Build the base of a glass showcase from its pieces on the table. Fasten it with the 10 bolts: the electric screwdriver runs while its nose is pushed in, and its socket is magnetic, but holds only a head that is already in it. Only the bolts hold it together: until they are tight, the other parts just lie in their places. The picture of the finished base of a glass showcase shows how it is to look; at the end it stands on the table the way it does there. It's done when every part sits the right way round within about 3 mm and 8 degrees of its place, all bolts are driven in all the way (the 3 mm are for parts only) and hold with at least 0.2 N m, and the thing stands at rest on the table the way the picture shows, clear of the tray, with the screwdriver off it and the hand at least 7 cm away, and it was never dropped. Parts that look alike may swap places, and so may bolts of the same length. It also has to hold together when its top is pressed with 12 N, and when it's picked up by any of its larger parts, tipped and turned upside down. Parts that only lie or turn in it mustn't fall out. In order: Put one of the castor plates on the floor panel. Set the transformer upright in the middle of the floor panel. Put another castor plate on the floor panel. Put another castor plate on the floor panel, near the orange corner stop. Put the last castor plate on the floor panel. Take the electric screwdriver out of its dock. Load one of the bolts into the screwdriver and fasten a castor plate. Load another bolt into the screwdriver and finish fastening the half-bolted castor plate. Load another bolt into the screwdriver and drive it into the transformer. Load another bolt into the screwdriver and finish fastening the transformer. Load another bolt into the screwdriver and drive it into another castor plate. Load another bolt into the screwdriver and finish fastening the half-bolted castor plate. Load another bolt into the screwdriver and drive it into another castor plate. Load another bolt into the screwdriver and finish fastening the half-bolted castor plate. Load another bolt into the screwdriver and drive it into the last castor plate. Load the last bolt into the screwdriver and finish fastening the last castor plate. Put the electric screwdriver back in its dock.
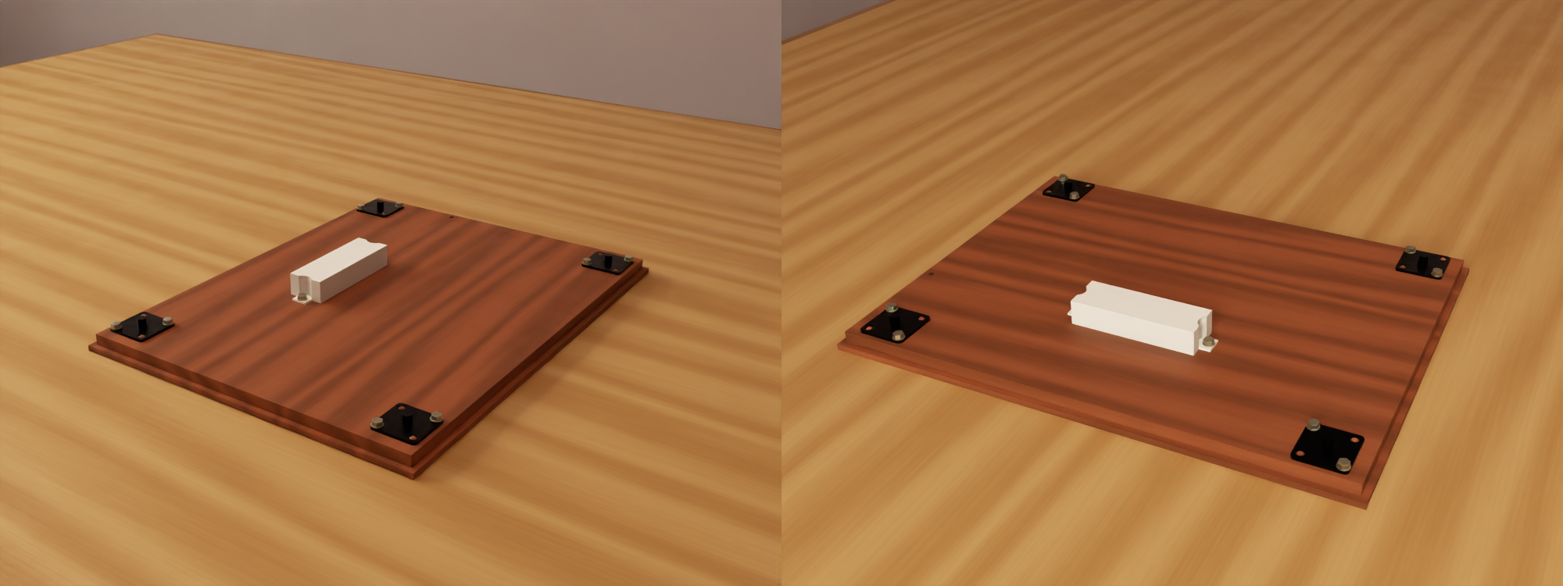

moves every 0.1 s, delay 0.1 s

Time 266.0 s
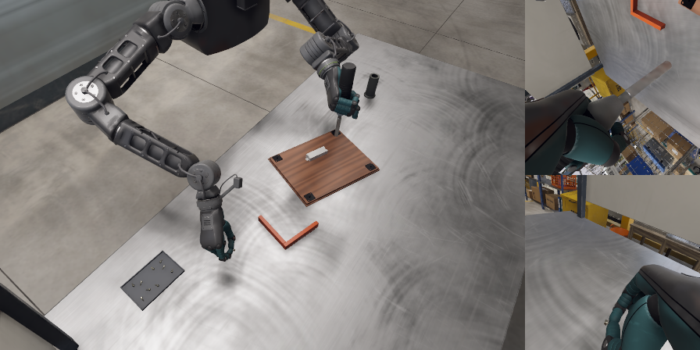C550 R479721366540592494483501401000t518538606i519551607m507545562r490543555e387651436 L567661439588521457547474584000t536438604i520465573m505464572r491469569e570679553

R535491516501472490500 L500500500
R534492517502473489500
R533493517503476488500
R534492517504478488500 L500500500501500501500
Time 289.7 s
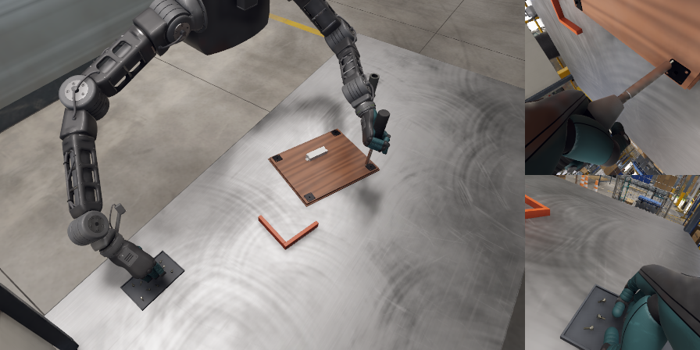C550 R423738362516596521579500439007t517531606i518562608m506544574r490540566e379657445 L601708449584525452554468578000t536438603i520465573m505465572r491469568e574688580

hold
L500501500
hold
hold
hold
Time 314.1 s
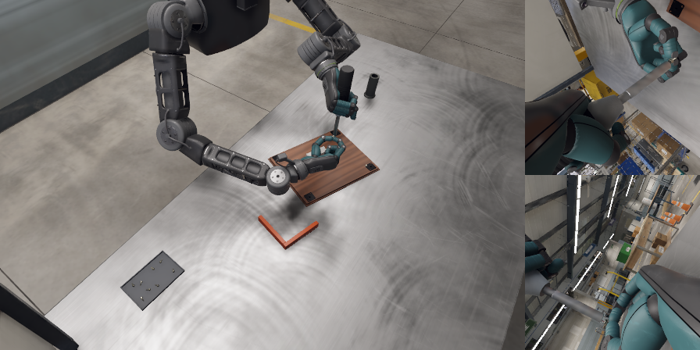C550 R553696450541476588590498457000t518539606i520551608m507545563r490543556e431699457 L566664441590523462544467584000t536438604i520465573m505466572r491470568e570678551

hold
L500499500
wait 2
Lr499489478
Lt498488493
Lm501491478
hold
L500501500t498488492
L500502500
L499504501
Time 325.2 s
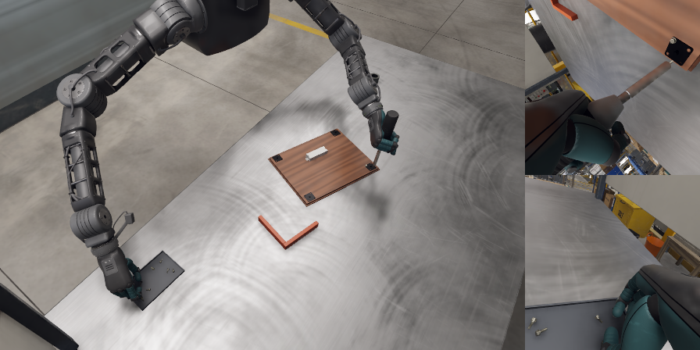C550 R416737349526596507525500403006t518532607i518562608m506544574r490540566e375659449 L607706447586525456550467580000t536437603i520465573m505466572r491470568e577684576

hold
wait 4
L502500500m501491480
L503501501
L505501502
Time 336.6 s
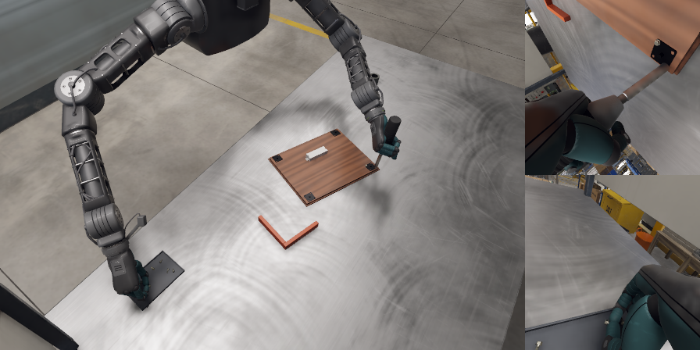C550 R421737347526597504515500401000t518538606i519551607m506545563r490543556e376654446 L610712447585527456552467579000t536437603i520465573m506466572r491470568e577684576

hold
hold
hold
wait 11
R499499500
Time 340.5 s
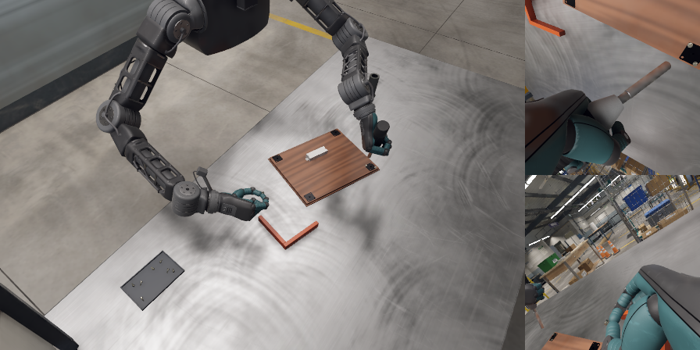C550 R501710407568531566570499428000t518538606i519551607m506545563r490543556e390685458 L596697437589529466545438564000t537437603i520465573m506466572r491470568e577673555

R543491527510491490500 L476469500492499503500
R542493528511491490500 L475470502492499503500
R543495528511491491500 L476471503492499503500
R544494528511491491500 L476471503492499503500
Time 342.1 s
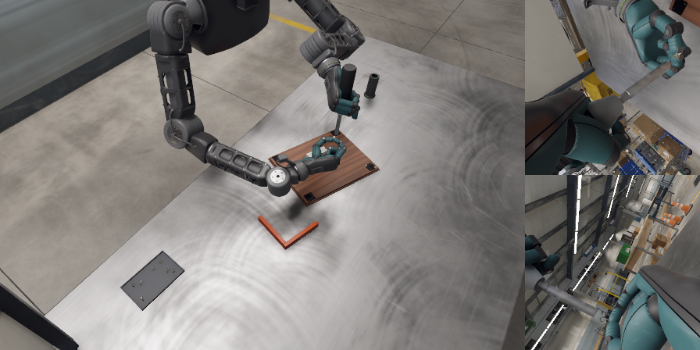C550 R554696449542476588590498457000t518538606i519551607m506545563r490543556e435703464 L567662439589524460546467582000t537437603i520465573m505466572r491470568e573673550

R500500500
hold
hold
hold
hold
Lm500490481
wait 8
Li502493479
Lm501490481
L500500501500499501500
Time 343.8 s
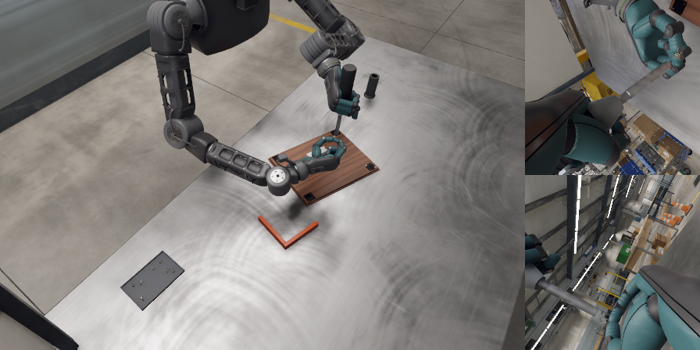C550 R554696449542476588590498456000t518538606i519551607m506545563r490543556e435703464 L567662439589524460546467582000t536437603i520465573m505466572r491470568e573673550

L500503503500497501500
L499506505501496501500
L498507505501495501500
R501499500 L498505504500496501500
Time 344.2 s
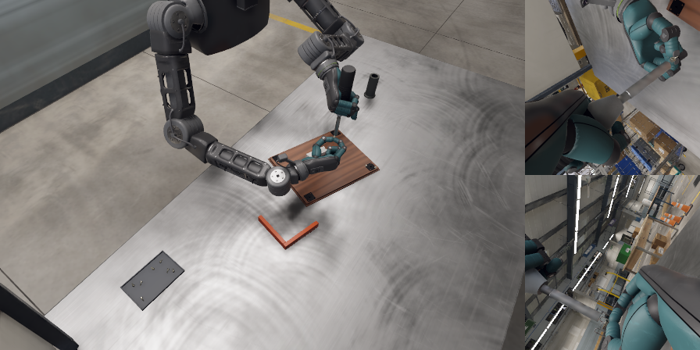C550 R554696449542476588590498456000t518538606i519551607m506545563r490543556e435703464 L567663440590524464543467584000t536437603i520465573m506466572r491470568e573674550

hold
hold
hold
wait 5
L500500499
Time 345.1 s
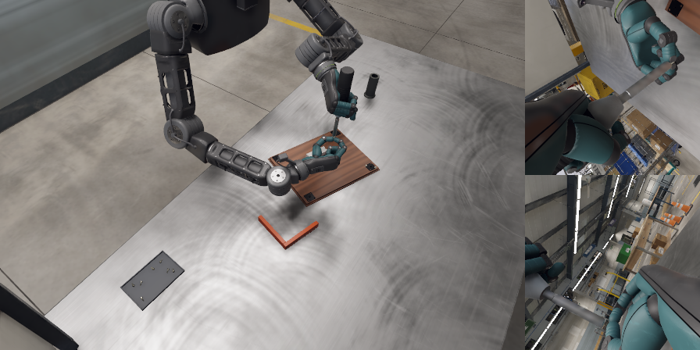C550 R554696449542476588590498456000t518538606i519551607m506545563r490543556e435703464 L566665441591524466540467585000t536437603i520465573m506466572r491470568e572675550

L501501499
L501502499
L501503500
L500502501m500491481
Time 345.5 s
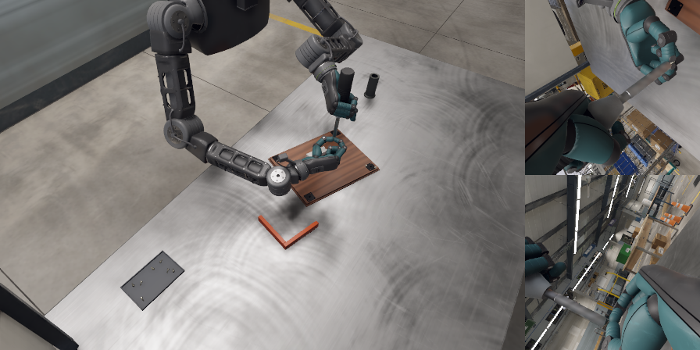C550 R554696449542476588590498456000t518538606i519551607m506545563r490543556e435703464 L567665441591524466540467585000t536437603i520465573m506466572r491470568e572675550

hold
hold
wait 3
L500499500
L500498500
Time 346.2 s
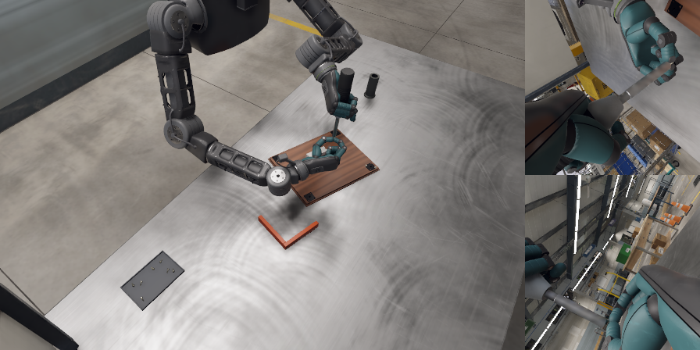C550 R554696449542476588590498456000t517538606i519551607m506545563r490543556e435703464 L567666441591525466541467585000t536437603i520465573m505466572r491470568e572676550

L501497500500498500500
L501498501500495500500
L500500501
L500502501500498500500
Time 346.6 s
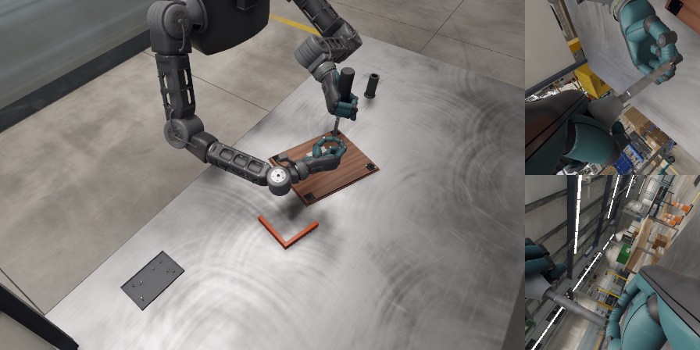C550 R554696449542476588590498456000t517538606i519551607m506545563r490543556e435703464 L567665442592524470537467587000t536437603i520465573m505466572r491470568e571675549

R500500500 L500503500
hold
L500502499
hold
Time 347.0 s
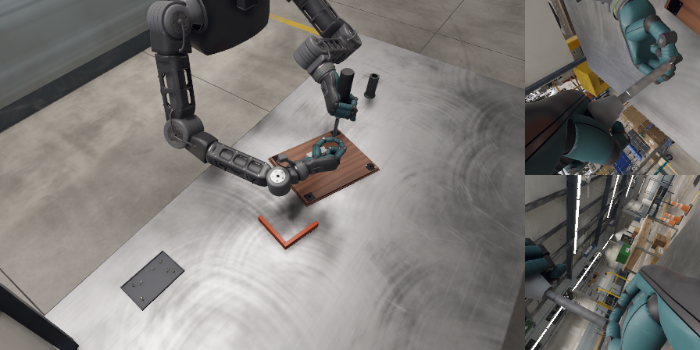C550 R554697449542476588590498456000t517538606i519551607m506545563r490543556e435703464 L567666442592525471536467587000t536437603i520465573m505466572r491470568e571676549

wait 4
L500499500
L501496499r500488480
L500495498500504500500
L499497496500509500500
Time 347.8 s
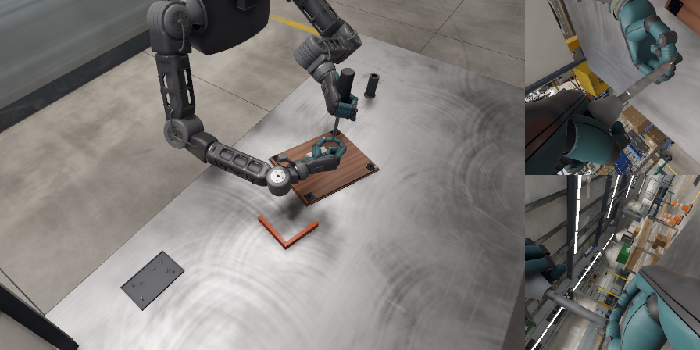C550 R554696449542476588590498456000t517538606i519551607m506545563r490543556e435703464 L567665442592525471536467587000t536437603i520465573m505466572r491470568e571675549

R500501500 L498499497500510500500
L499501498500506500500
L499501499
L500501499i501492480
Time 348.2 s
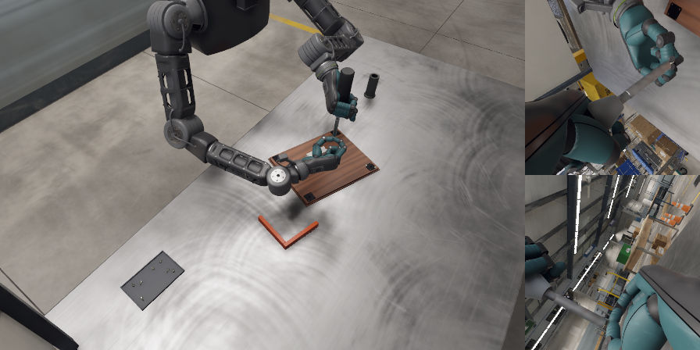C550 R554696449542476588590498456000t517538606i519551607m506545563r490543556e435703464 L566665440589525461545467583000t536437603i520465573m505466572r491470568e573675551

L501501500
Lr499488480
hold
hold
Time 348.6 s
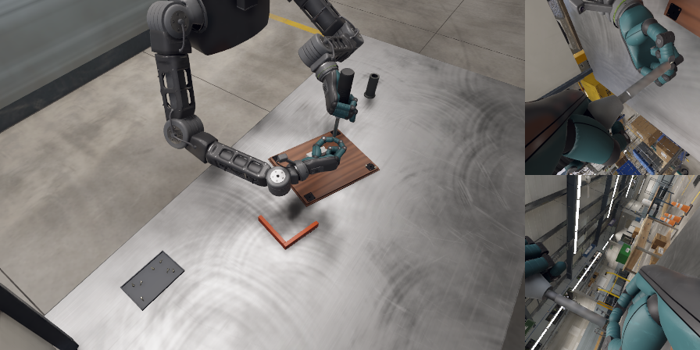C550 R554696449542476588590498456000t517538606i519551607m506545563r490543556e435703464 L566666440589525461546467583000t536437603i519465573m505466572r491470568e573675552

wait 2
L500499500
L501497500500499500500
L502496502500493500500
L503496505500485500500
L501498505500485500500i502492479
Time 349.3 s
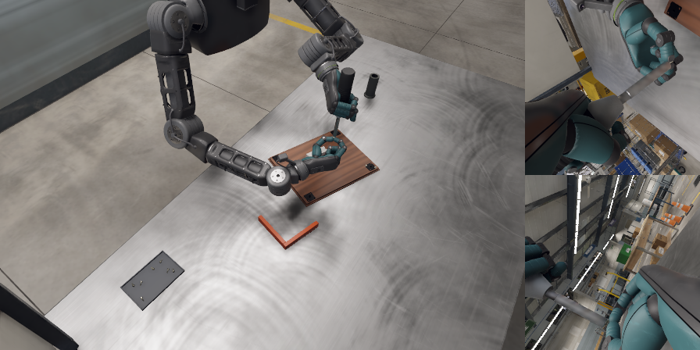C550 R554696449542476588590498456000t517538606i519551607m506545563r490543556e435703464 L567665441590525464542467584000t536437603i519465573m505466572r491470568e572675551

L500501503500491500500
L500502501
L501502500
L500501499
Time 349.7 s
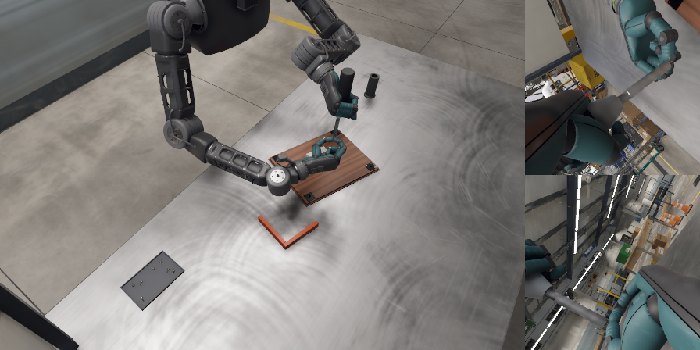C550 R554696449542476588590498456000t517538606i519551607m506545563r490543556e435703464 L567665443594524478530467590000t536437603i520465573m505466572r491470568e569675547

hold
hold
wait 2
Lm501490481
L500499499500499500500
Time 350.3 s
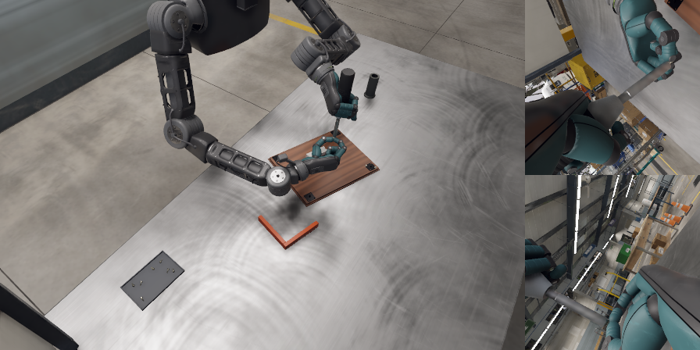C550 R554696449542476588590498456000t517538606i519551607m506545563r490543556e435703464 L567666442594524478530467590000t536437603i520465573m505466572r491470568e569675547

L499497499
L499496500500498500500
L500497501500496501500
L500500502500496501500
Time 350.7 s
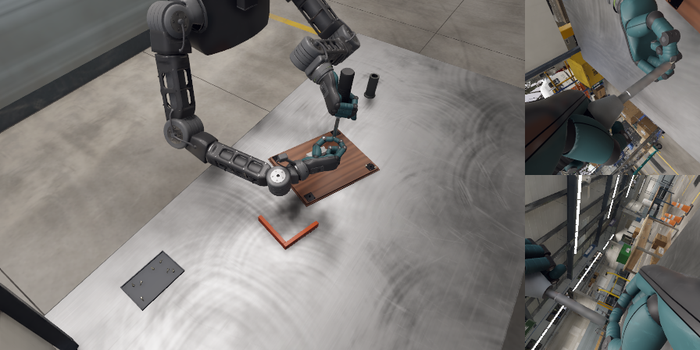C550 R554696449542476588590498456000t517538606i519551607m506545563r490543556e435703464 L567665443595524480527467590000t536437603i520465573m506466572r491470568e569675546

L500501501
L500502501500499500500r499488479
hold
L500501500
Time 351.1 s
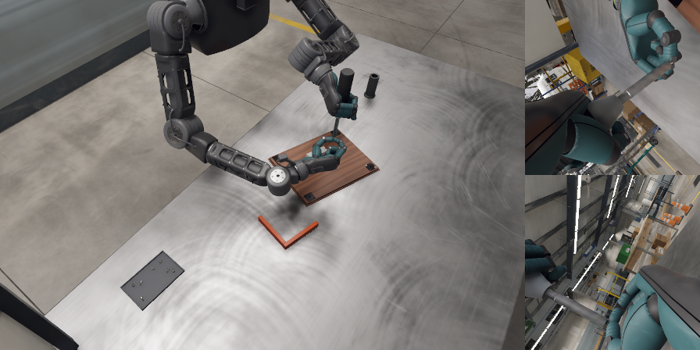C550 R554696449542476588590498456000t517538606i519551607m506545563r490543556e435703464 L567665443596524483525467591000t536437603i520465573m506466572r491470568e568675545

L500501500500500501500
hold
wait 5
L500500499500501500500m500490481
L501497498500504500500
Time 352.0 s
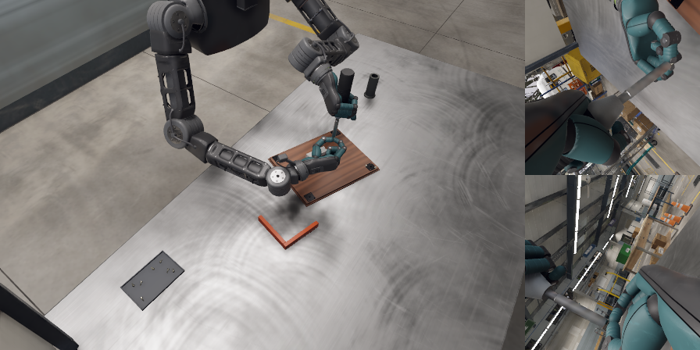C550 R554696449542476588590498456000t517538606i519551607m506545563r490543556e435703464 L567666443595525483525467591000t536437603i520465573m506466572r491470568e568675545

L502495496500508500500
L501492495500511500500
L500490494500513501500
L500491494500513502500
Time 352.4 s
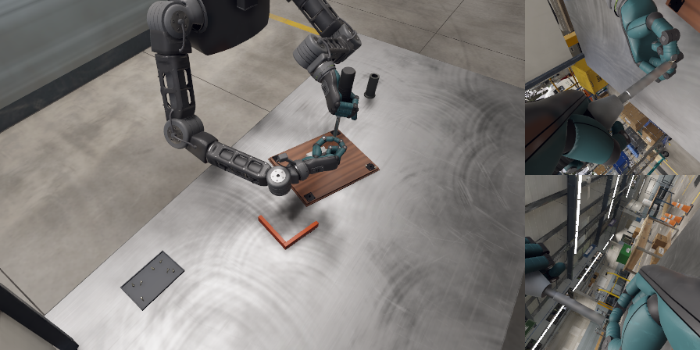C550 R554696449542476588590498456000t517538606i519551607m506545563r490543556e435703464 L567664441593525473534467588000t536437603i520465573m505466572r491470568e570675547

L501493495500510501500
R500501500 L501496497500505501500
L500498499500502501500
Li502492480
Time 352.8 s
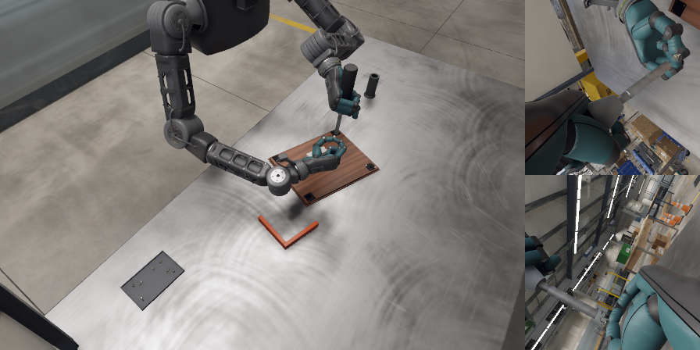C550 R554696449542476588590498456000t517538606i519551607m506545563r490543556e435703464 L567662439588525461546467583000t536437603i520465573m505466572r491470568e573674550

Lr499488480
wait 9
Rt501505498
hold
hold
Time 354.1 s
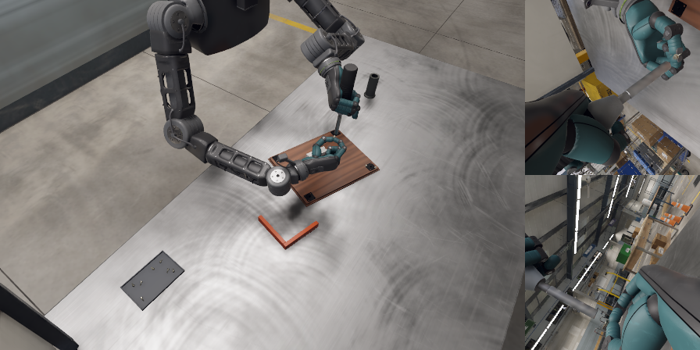C550 R554696449542476588590498456000t518538606i519551607m506545563r490543556e435703464 L567662439588525460546467582000t536437603i520465573m505466572r491470568e573674550

hold
hold
L500501501501499501500
L499504502501496501500
L499506503500494501500
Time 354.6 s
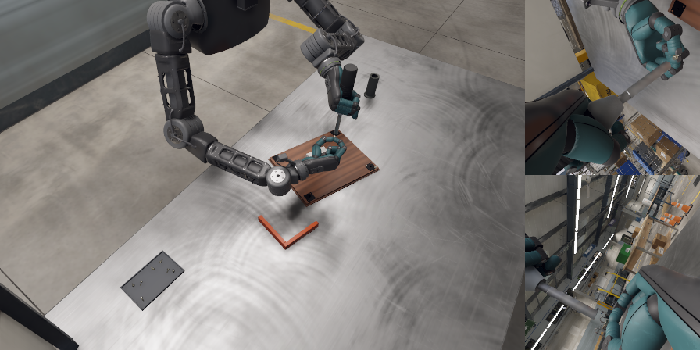C550 R554696449542476588590498456000t518538606i519551607m506545563r490543556e435703464 L567662439589526462545467583000t536437603i520465573m505466572r491470568e573674550

L498506504500494501500
L499505503500495501500
hold
L500500500
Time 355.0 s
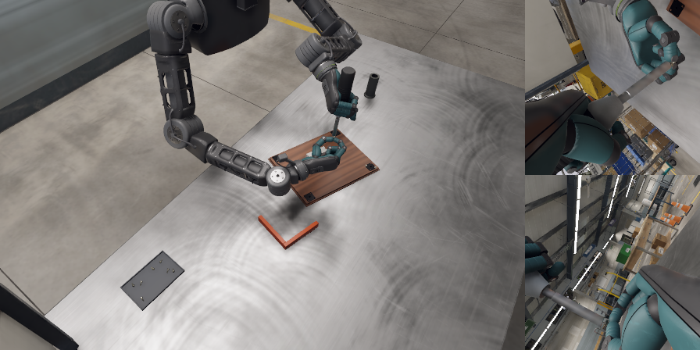C550 R554696449542476588590498456000t518538606i519551607m506545563r490543556e435703464 L567665441591526468539468586000t536437603i520465573m505466572r491470568e571675549

L500499500
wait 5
L501501500i501492480
L502502500
L502503500
L501502500
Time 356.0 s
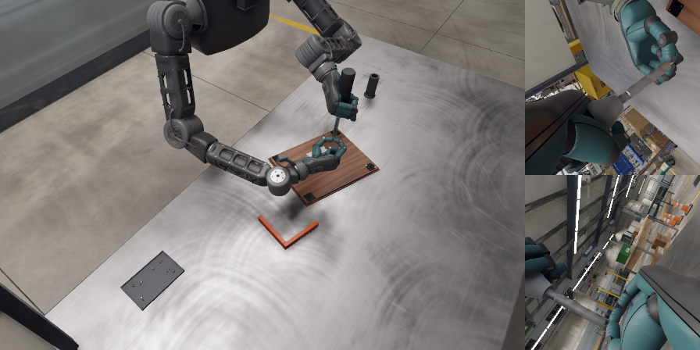C550 R554696449542476588590498456000t518538606i519551607m506545563r490543556e435703464 L567665441591526468539468586000t536437603i519465573m505466572r491470568e571676550

L500502500501500500500
Rt500505497
hold
hold
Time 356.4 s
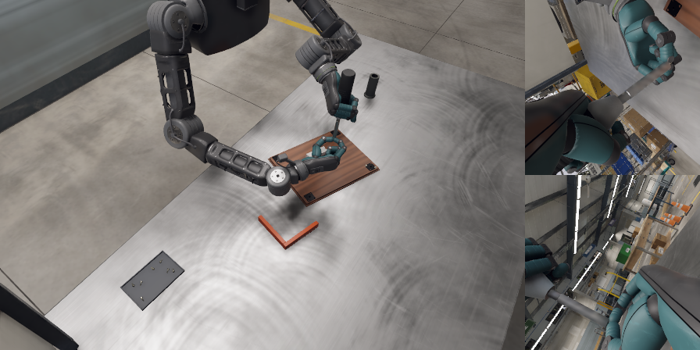C550 R554696449542476588590498456000t518538606i519551608m506545563r490543556e435703464 L567666441591525469539467586000t536437603i519465573m505466572r491470568e571676550

hold
Rt501504498i501496498 Lt498489494
hold
R500500499t500503498
Ri500497498m500500501 Li502493479
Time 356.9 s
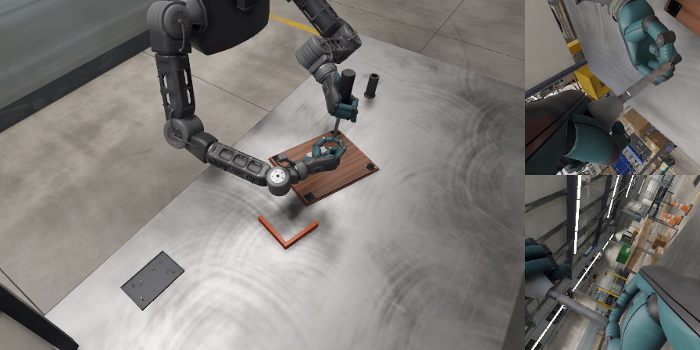C550 R554696449542476588590498456000t518538606i520551608m506545563r490543556e435703464 L567666441591526469539467586000t537437604i519465573m505466572r491470568e571676550

R500501500r500500501
R500503500t500503498m500500502
R500504500r500500502
R500505500i500498499
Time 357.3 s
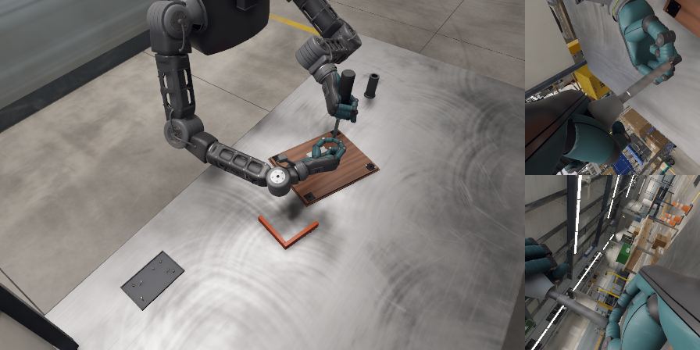C550 R554697449542476588590498456000t517538606i519551608m506545564r490543557e435703464 L567667441591525469539467586000t537437604i520466573m505466572r491470568e571676550

R499506500m500500501r500499501
R499507499i500497499 Lt497489492
R500506498i501497498m500500501 Li502492480
R501504498t500502500
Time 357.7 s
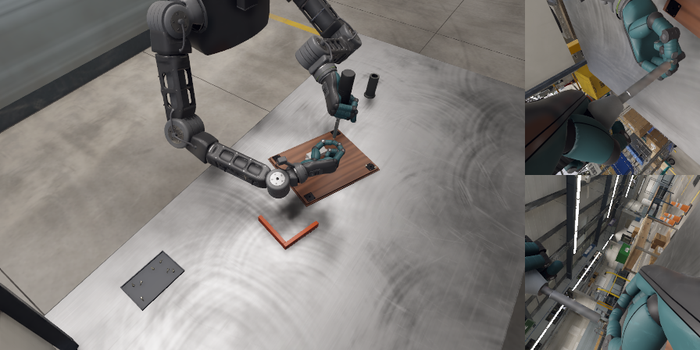C550 R553700449542476588590498456000t517540605i519550608m506544565r490542558e436703465 L567666441591525469539467586000t537437603i520466573m505466572r491470568e571676550

R501502499r500500501 Lm501490481
hold
Lt497490494
Rm500500501
hold
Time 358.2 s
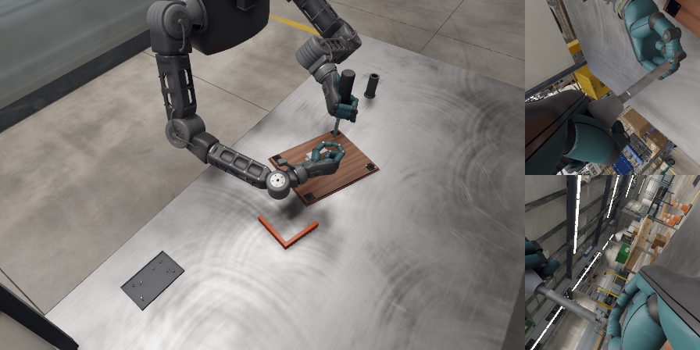C550 R554700449542476588590498456000t518540605i520550607m506545566r490542559e436703465 L567666441591525469539467586000t537437602i520466573m506466572r491470568e571676550

hold
Li501492480
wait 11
Li502492480
hold
Lm500491481
hold
hold
hold
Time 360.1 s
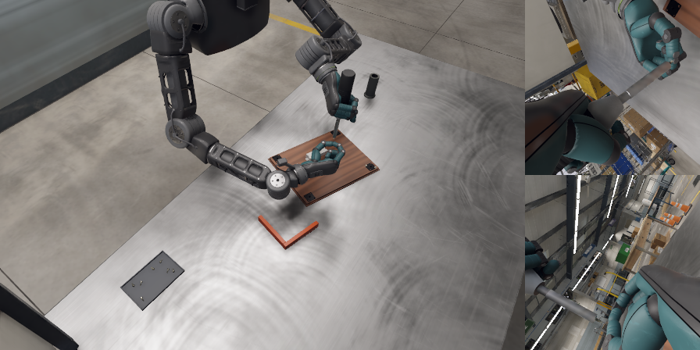C550 R553700449542476588590498456000t518540605i520550607m506545566r490542559e436703465 L567666441591525469539467586000t537437602i520466573m505466572r491470568e571676550

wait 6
Li501492481
R499501497 L500499500
R498502494
R494504489 L500499502500501501500
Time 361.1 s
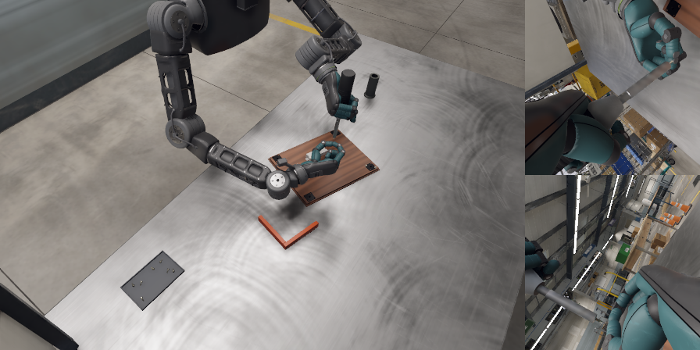C550 R553701449542476588590498456000t518540605i520550607m506545566r490542559e436703465 L567666441591525469539467586000t537437602i519465573m505466572r491470568e571676550

R490505485t500501500i500498499 L500500503
R484506480497500502500 L500503504500502501500
R478506477495500503500 L499505505500502501500
R470505472492500504500i500499499m500499501r500499501 L499507507501503501500e506501511
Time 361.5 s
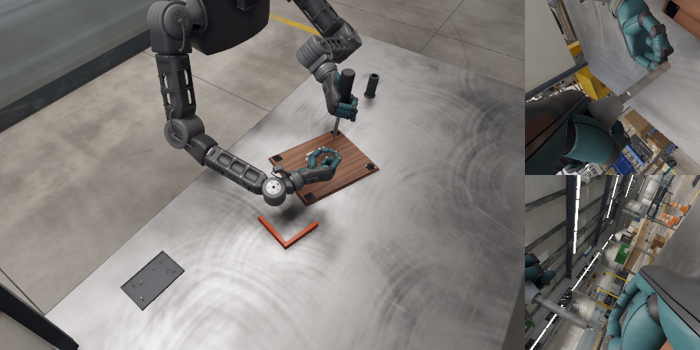C550 R549703443542478588590498456000t517540605i520550608m506545566r490542559e435702462 L567667442591525467540467585000t536436602i519465573m505466572r491470568e572677552

R462504471489500505500t500499501i499502500m500500502r500499504 L499508508501503501500i502492481
R458502471487500507500t500497501i499506500m500499506r500499506e466485480 L499511509500504501500
R457502471486500507500r500499506 L498514509500504501500
R457503471485500507500t500497500i499505500m500500505 L499515511501504501500
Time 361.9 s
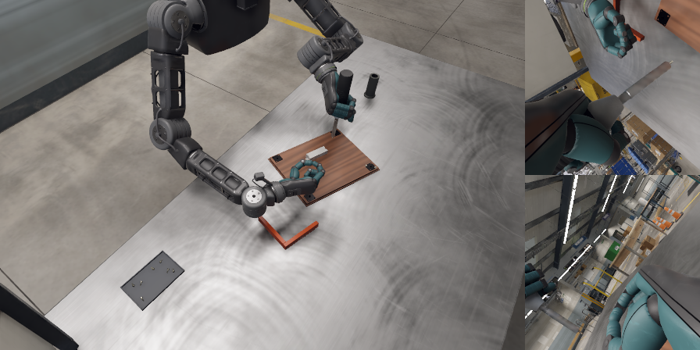C550 R534705431544494590590499456000t517539606i519553608m506544569r490541563e424698456 L567671445589526463544467583000t536437602i520465573m505466572r491470568e574678557

R457505472485500507500t500497500i499504500 L500514513501505501500
R458504471486500507500 L500515513500505501500
R457503470486500507500t500498500i500502500e474479486 L498517512500505501500
R456505469486500507500 L497517511500505501500
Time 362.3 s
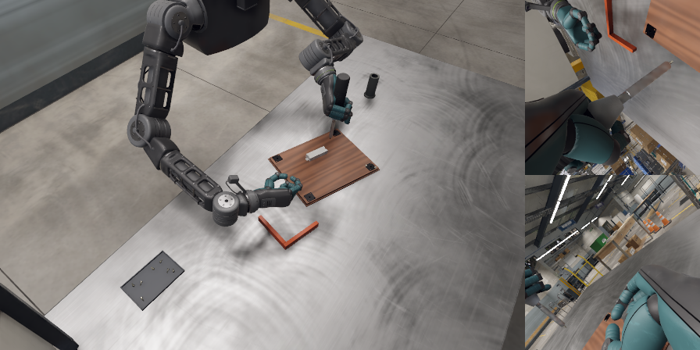C550 R516708419543518588590499456001t517536606i518559608m507544574r490540566e411691450 L566677450586526457550467580000t536437602i520465573m505466572r491470568e576681565

R455507469486500507500t500498500i500502500 L498517512501506501500
R456510471486500507500 L499518513501506500500
R458510471486500508500t500498500i499502500 L499518514500505500500
R458510471486500508500 L499518512500505501500
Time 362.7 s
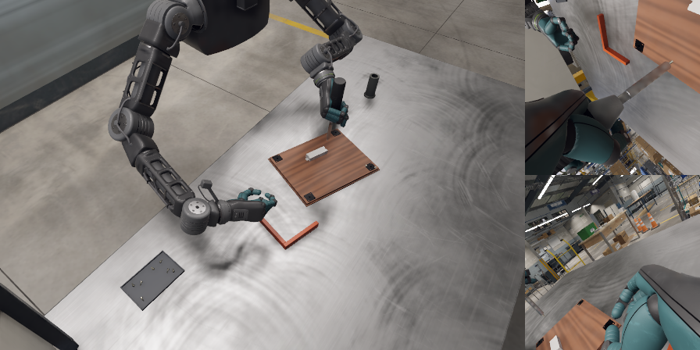C550 R497712405541540582590499456004t517534606i518561608m507544574r490540566e401682446 L565685455582526450556467576000t536437602i520465573m505466572r491470568e577683575

R457510471486500507500t501498500i500501500e484481494 L500517511501505501500
R456511472486500507500t500499500 L500516510501504501500
R456511471486500507500 L500515510500504501500
R457511472486500507500 L499514508500504501500
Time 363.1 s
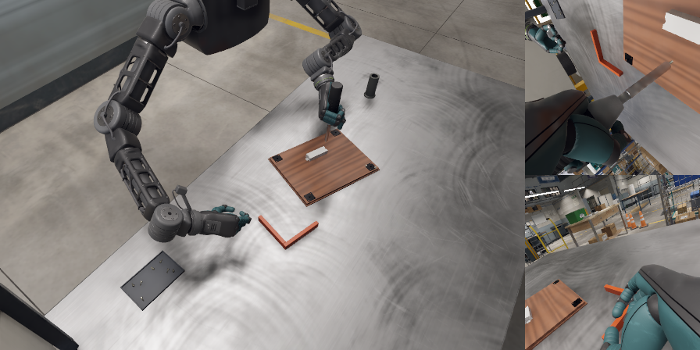C550 R479717393536560571590499456006t518532606i518562608m507544574r490540566e395675444 L564693460579526444561467572000t536436602i520466573m505466572r491470568e578684584

R459511474486500508500 L500513507501503501500
R459513475486500508500 L501512506501502500500
R459514474486500507500 L500512505501502500500
R459515474486500507500 L500511504
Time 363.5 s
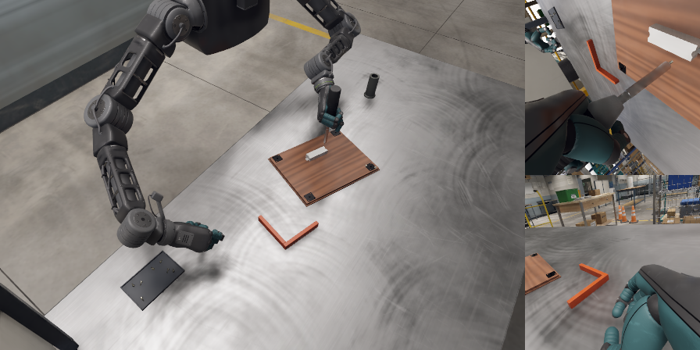C550 R462721382530575559590500456006t517532606i518562608m507544574r490540566e391670443 L564698463576526441565467569000t536436602i520466573m505466572r491470568e578684589

R460516475486500508500e495491498 L501508503500501501500
R460518475486500508500 L501505502500501501500
R460518475487501507500 L500504501
R464517477488501506500 L500504501
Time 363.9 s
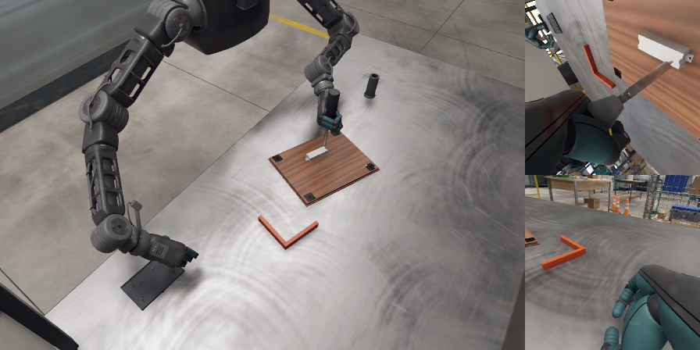C550 R442730369520589540590500456006t517532606i518562608m507544574r490540566e389667442 L564702465575526439566467568000t536436602i520466573m505466572r491470568e578685592

R469514480489500506500
R477511485492500505500 L501501500m501490481
R486509489495500503500
R493506494497500502500 L500500500
